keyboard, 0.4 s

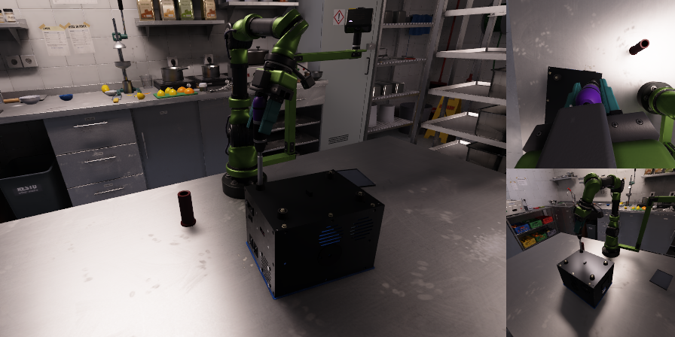R 8 185 626, -34 91 -24, -59 0 81, 35. Camera 524, -1 42 91, 100 3 0

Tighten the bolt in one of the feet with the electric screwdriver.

> d1 f3 w1 x34
